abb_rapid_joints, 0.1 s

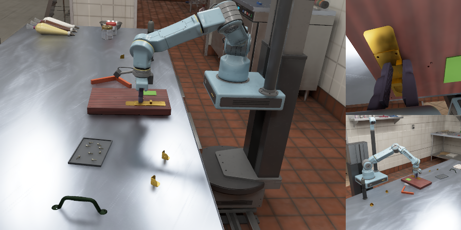R joints -70 61 -58 84 34 76 160, 525 373 49, 2 0 -100, 0 -100 0, 17. Torso joints 429. Base. Camera 566 1650 586, -12 -90 -43, -99 10 7
MoveAbsJ [-69.5,61.4,-57.7,84.2,33.8,75.7,160.2], vmax, fine, tool0;
g_MoveTo 16.9;
Set_torso [428.8];
Set_base [0.0,0.0,0.0];

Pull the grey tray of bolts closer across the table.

MoveAbsJ [-69.5,61.2,-57.8,84.0,33.5,76.0,160.3], vmax, fine, tool0;
Set_base [0.0,-0.1,0.0];
